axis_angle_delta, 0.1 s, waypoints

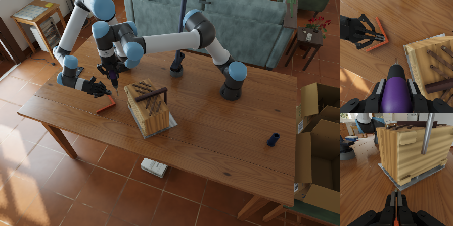R 432 -316 111, -24 91 -35, 97 25 -2, 2. L 466 -214 322, 0 0 -100, -50 87 0, 35. Camera 1204 375 1169, -57 -20 -80, -34 94 0

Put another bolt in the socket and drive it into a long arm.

right position: 2.0 4.3 0.6; rotation: 0.99 0.17 0.00 8.6; gripper: 0.0
left position: 0.0 0.0 0.1; gripper: 2.6
